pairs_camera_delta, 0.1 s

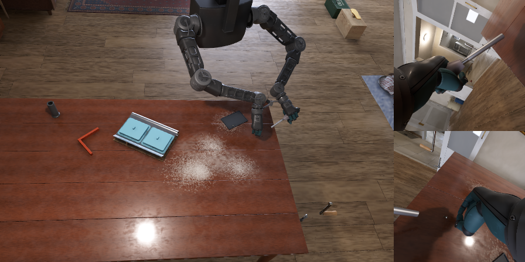R 367 15 1758, 6 62 78, -10 78 -62, 0, tips 18 39 105, 19 52 107, 7 44 68, -10 41 60. L 593 -55 1785, 51 75 41, -11 -42 90, 0, tips 36 -62 103, 20 -35 72, 5 -33 71, -9 -30 65. Base. Camera 1419, 8 -59 -80

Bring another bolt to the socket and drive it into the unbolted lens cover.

R: position x=-1 y=+8 z=-2 rotation rx=+1.0 ry=-17.7 rz=-7.4 grip=+2 thumb thumb_x=+0 thumb_y=-5 thumb_z=+1 index index_x=-1 index_y=+8 index_z=+1 middle middle_x=+0 middle_y=+0 middle_z=+3 ring ring_x=+0 ring_y=-1 ring_z=+5 | L: position x=+0 y=+0 z=-1 rotation rx=+0.1 ry=-0.2 rz=+0.1 thumb thumb_x=-1 thumb_y=-2 thumb_z=-1 index index_x=+2 index_y=-10 index_z=-14 middle middle_x=+0 middle_y=-11 middle_z=-10 ring ring_x=-1 ring_y=-10 ring_z=-14
